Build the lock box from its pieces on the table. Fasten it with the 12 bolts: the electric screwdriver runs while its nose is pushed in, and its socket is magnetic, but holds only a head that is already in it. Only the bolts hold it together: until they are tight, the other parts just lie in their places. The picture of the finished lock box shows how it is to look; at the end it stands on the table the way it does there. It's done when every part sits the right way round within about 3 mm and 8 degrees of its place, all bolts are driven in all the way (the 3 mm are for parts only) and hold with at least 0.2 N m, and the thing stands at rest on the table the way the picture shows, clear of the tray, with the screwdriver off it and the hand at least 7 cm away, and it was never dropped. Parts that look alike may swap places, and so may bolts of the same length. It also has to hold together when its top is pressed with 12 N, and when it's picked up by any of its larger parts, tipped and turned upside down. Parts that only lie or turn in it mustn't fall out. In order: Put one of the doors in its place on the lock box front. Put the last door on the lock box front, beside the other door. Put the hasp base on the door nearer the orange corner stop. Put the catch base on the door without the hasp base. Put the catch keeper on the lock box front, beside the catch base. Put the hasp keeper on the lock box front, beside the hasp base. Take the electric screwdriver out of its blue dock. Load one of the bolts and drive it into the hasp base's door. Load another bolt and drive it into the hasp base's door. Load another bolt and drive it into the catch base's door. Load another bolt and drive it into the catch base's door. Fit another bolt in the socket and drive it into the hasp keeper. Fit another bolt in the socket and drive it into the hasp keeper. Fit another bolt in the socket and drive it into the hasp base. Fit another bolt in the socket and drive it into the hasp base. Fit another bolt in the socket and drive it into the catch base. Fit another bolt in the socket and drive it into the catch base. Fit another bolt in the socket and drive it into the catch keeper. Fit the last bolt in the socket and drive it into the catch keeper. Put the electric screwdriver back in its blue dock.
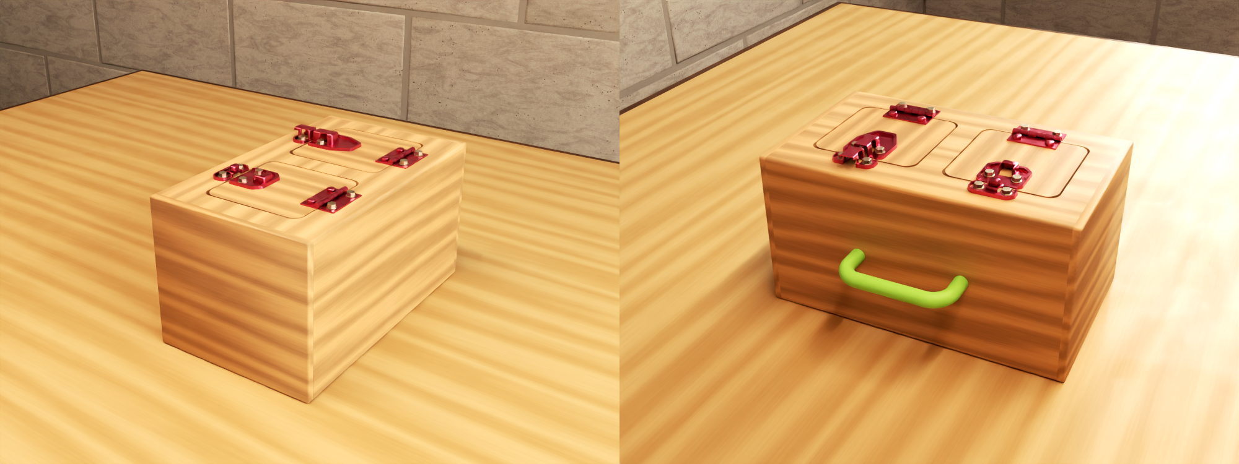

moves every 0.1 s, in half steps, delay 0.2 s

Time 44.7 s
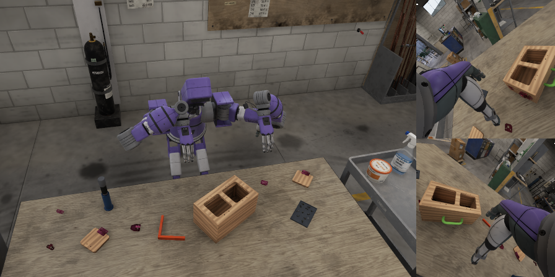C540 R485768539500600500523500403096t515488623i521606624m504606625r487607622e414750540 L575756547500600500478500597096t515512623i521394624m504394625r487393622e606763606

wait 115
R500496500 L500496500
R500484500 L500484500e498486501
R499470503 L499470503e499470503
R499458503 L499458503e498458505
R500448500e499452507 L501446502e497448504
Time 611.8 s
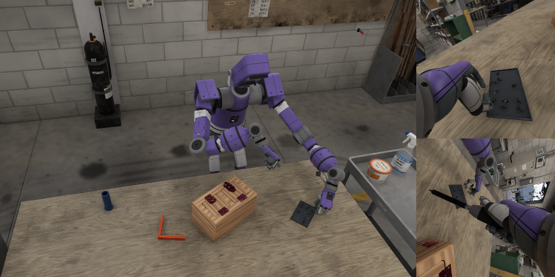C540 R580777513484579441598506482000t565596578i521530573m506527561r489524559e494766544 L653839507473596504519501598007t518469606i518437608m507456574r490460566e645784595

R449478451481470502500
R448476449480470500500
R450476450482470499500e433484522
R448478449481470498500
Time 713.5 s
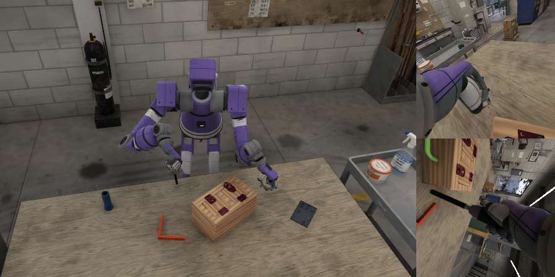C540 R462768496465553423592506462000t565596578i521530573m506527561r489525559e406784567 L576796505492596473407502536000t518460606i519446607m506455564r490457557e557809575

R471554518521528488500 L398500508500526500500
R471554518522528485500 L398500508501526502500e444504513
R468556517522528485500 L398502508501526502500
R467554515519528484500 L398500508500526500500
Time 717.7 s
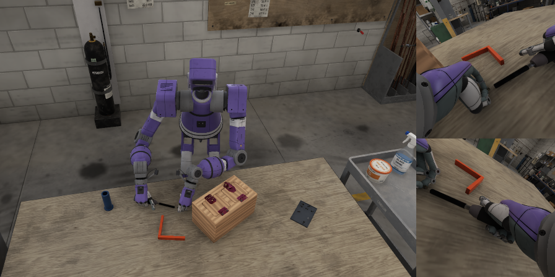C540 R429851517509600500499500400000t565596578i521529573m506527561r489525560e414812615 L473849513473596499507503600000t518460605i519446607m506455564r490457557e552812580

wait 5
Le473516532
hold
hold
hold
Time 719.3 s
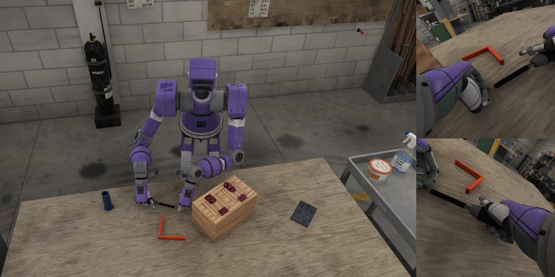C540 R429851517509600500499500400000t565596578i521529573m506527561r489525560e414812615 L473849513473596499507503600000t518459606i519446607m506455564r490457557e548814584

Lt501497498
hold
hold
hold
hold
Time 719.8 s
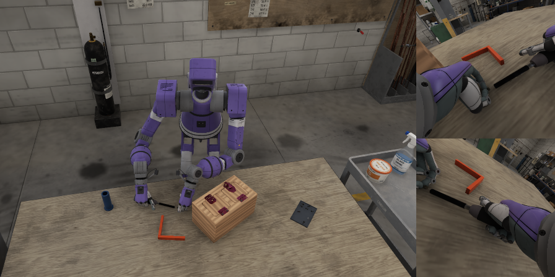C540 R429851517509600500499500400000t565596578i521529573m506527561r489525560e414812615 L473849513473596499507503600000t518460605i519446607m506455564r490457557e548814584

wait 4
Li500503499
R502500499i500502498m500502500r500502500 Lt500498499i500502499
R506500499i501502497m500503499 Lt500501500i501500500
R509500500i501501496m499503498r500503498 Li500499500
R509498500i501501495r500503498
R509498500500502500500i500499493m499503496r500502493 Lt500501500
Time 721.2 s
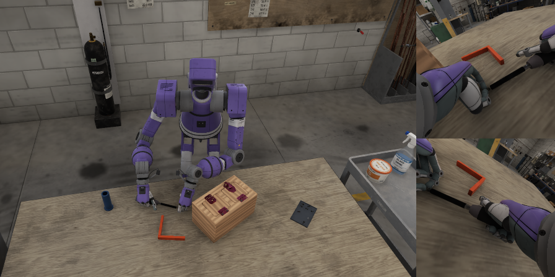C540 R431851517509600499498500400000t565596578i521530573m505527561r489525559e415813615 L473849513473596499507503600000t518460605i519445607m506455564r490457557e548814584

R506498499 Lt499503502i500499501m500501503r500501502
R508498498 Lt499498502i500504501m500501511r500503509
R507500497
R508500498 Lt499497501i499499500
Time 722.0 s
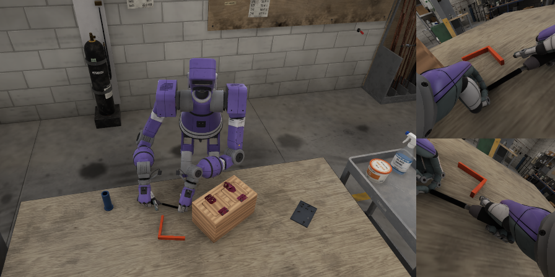C540 R433851517509600499498499400000t565596578i521530572m506527561r489525559e416813615 L473849513473596499507503600000t517459605i519445608m507457574r490460566e549814584

R513498500 L496502502500502500500m500500498
R512498503
R511500499 Li501505498r500500499
R506500499 Lt500499499i500502499
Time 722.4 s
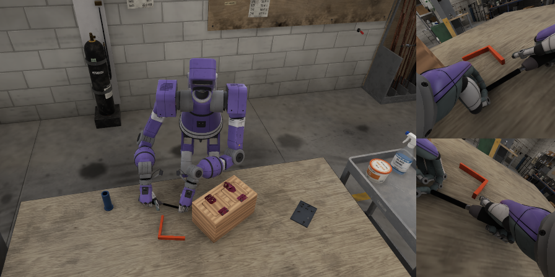C540 R435851517509600499498499400000t565596578i521530572m505527561r489525559e417814614 L474849513473596499507503600000t517459605i519446607m507457571r490459564e549814584

R502500499 Lt500501500i500500499m500500501r500500501
R496500500 Lt500501500i500499500r500500501
R489500501 Lt500502500i500498500
R486498502 Lt500503500i500497500
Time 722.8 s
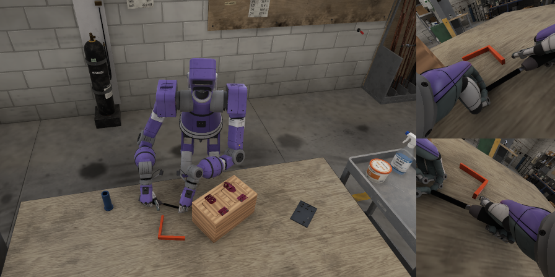C540 R435851517509600499498499400000t565596578i521530572m505527561r489525559e417813614 L474849513473596499508503600000t517460604i519445607m507457571r490459563e549814584

R481496502 Lt500503500
R480496500 Lt500503501i499497501
R480496500 L500500500t500503501
R487496501
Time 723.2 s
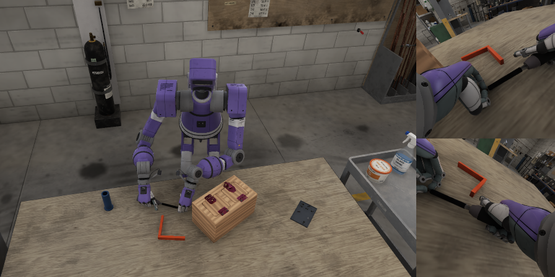C540 R432851517509600499498500400000t565596578i521530572m505527561r489525559e415812615 L473849513473596499508503600000t517462604i519443607m507457572r490459564e548814584

R494496501 Lt500502501
hold
hold
Li500499500
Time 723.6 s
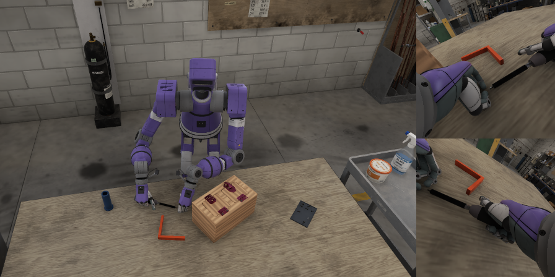C540 R429850517508600500498500400000t565596578i521530572m506527561r489525559e414812615 L473849513473596499508503600000t517464605i518442607m507457572r490459564e548814584

hold
hold
hold
Li500501500
hold
hold
Lt499500501
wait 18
Lt500500501
hold
hold
hold
hold
hold
hold
hold
hold
Lt500499500
hold
hold
hold
hold
Lt500500501
hold
hold
hold
hold
hold
hold
L500500500t500504501i500496500
R496494500 L500496500t500505501i499496500m500500501r500500501
R490486498500498500500 L500488500t500506501m500500502r500501502
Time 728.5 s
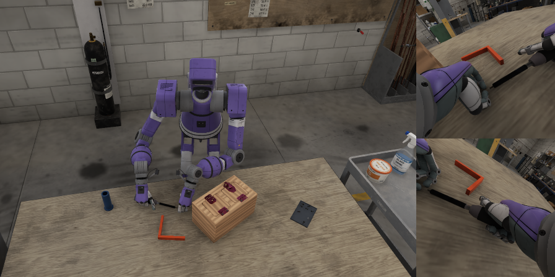C540 R429850517508600500498500400000t565596578i521530572m506527561r489525559e414812615 L473849513473596499508503600000t517463605i518441607m507457572r490459564e548814584

R485472496499494503500e488494492 L500474500
R480456490501492506500 L502458499
R477438484500488509500 L506440499500498500500
R475420479499482512500 L507424501
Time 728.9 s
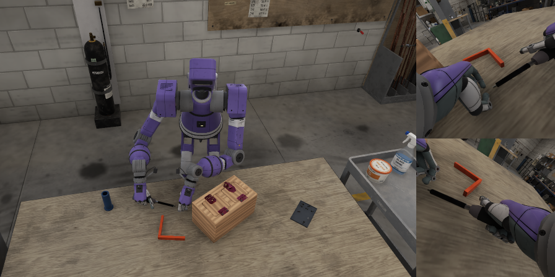C540 R426845516506600500502500400000t565596578i521530572m506527561r489525559e411810613 L473844513473596499508503600007t517469606i518438607m507457574r490460566e548814583

R476412476500478513500 L507412501500498500500e496484473
R477404473500476515500 L511402499500496500500e508472450
R477404473500476515500 L512398501e514460436
R476404472499476516500 L516398501502498499500e523448425
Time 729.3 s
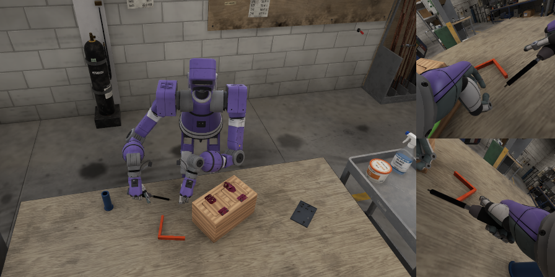C540 R420826511496600499518500402000t565596578i521530572m506527561r489525559e402802604 L475825513472596498505504600007t517469606i518438607m507457574r490460566e549811576

R478402471496478515500 L518402501502498499500e530436422
R478402473496476515500 L529412500502498499500e541430428
R478400473496476515500 L545428501502496499500e552438447
R477400473495476513500 L563448502
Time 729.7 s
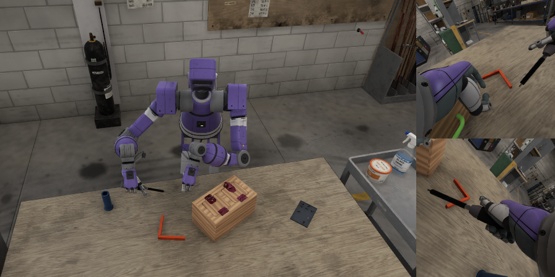C540 R415806505484599495535501406000t565596578i521530572m506527561r489525559e395792592 L480804513473596498503503600007t517469606i518438607m507457574r490460566e555798561

R477400473493476514500 L580470502503498501500e569484501
R477402473493476514500 L594488503503498501500
R482408475492476512500 L600496502500496500500
R491412476491476513500 L605500502
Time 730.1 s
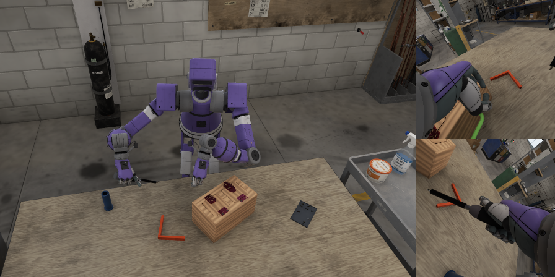C540 R410785499474596487551502414000t565596578i521530572m506527561r489525559e391780582 L496797514472596498501502600007t517469606i518438607m507457574r490460566e570793560

R513430481491476513500 L603500503502498499500
R538448487491478513500 L603500503502496499500e587482550
R563466493490476511500 L605500504
R584482496490476511500 L608500505500498500500
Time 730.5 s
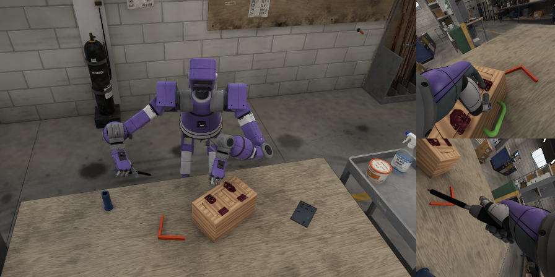C540 R412769494468592475566503425000t565596578i521530572m506527561r489525559e392772574 L518797514473596498499502600007t517469606i518438607m507457574r490460566e589792570

R598492498490476511500 L604500505500498500500e571480568
R603496498488476512500 L605500502500496500500
R603498498489476510500 L605502502
R606498499488476508500 L607502503500496500500
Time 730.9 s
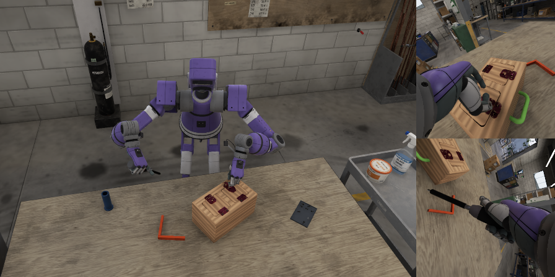C540 R431766493465586462578504437000t565596578i521530572m506527561r489525559e398773568 L541797515473596497497502600007t517469606i518438607m507457574r490460566e605787585

R604498500486476509500 L607500503500496500500
R602498501486476509500e547514467 L607500503e545452567
R602498501487476506500 L605500502502496499500
R602498501487476506500 L602500501
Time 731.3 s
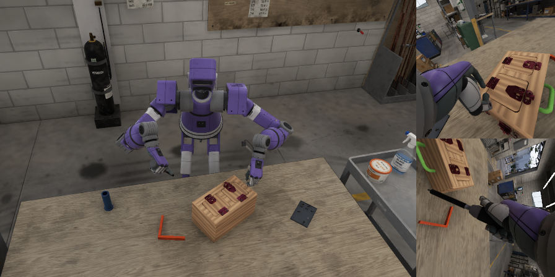C540 R454766492467579447588504452000t565596578i521530572m506527561r489525559e407776560 L565797516473596497494502600007t517469606i518438607m507457574r490460566e617776601

R601498499485474507500 L602500501500496500500
R601498499485474507500 L602500501e508490540
R602500501486476504500 L603500503499496498500
R604498500486476502500 L605502504
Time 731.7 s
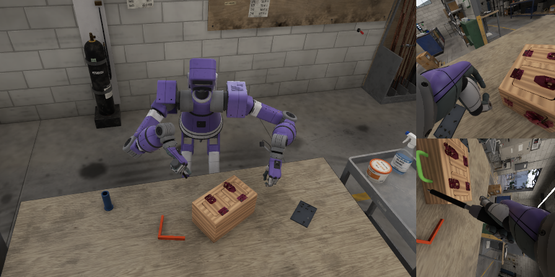C540 R476766492474571434595505468000t565596578i521530572m506527561r489525559e417777554 L587797516472596496492502600007t517469606i518438607m507457574r490460566e622770612

R604498500484476503500 L607502503502496499500
R604498500484476503500 L605500502
R603500498484474503500 L607498503500496500500
R601500499485474500500 L607498503
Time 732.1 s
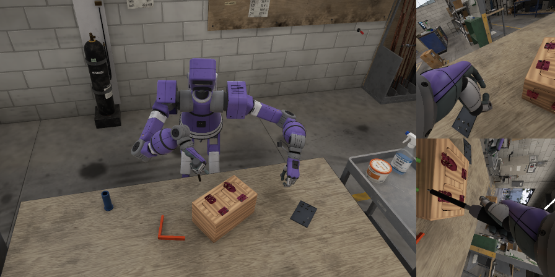C540 R499765491485561423599505485000t565596578i521530572m506527561r489525559e429778549 L610797517473596496490501599007t517469606i518438607m507457574r490460566e621771615

R598500498485476500500 L605500502501496497500
R600500497485476500500 L600502502501496497500
R600498497484474499500 L594514503
R600498497484474499500 L581528504500496500500
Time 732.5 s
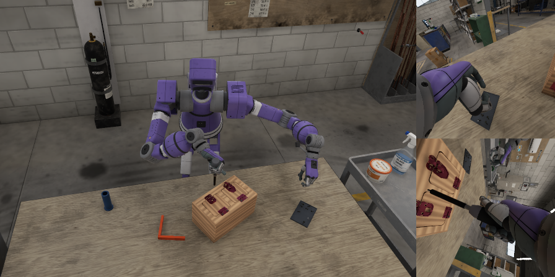C540 R522765490499551414600506502000t565596578i521530572m506527561r489525558e441778546 L632797517473596496487501599007t517469606i518438607m507457574r490460566e622767613

R598500498486474498500 L563546504
R597502499485476496500 L547566502499496498500
R589504496485478496500 L530586499
R578506497488480497500 L519600498501496497500
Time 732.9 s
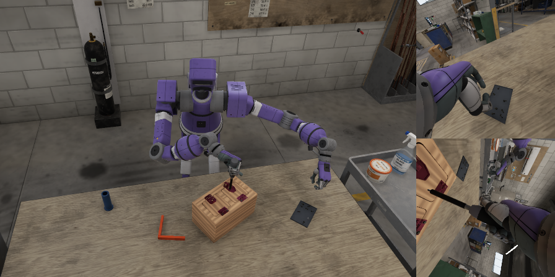C540 R544765490515541410598506520000t565596578i521530572m506527561r489525558e453777545 L647807518473596495485501599007t517469606i518438607m507457574r490460566e622768608

R558508497492484497500 L513604500
R539508498494488496500 L512596501500496500500
R520508500 L509584500
R507508501 L506566499
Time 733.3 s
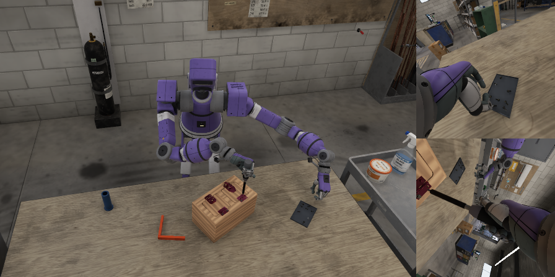C540 R558766489527533409595506530000t565596578i521530572m506527561r489525558e460776545 L651828518473596495483500599007t517469606i518438607m507457574r490460566e617777603

R502504499 L504544500501498497500
R500500500503498501500 L503524501
L503510501
hold
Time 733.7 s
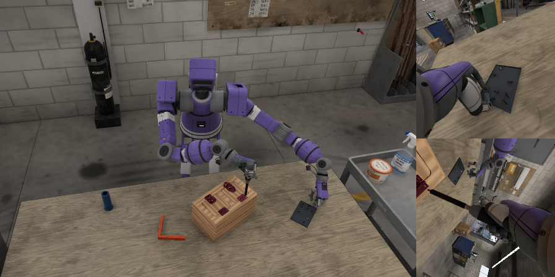C540 R560767489528533410595506532000t565596578i521530572m506527561r489525558e460777545 L652839518473596495482500598007t517469606i518438607m507457574r490460566e615781599

hold
hold
hold
hold
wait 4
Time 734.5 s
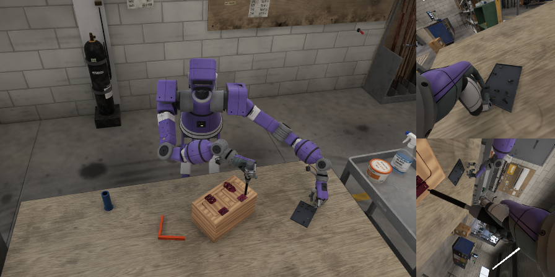C540 R559767489528533410595506532000t565596578i521530572m506527561r489525558e460777545 L652839518474596495482500598007t517469606i518438607m507457574r490460566e615781599

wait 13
R500500500
R501502502
R504502503
R504502503e496490495
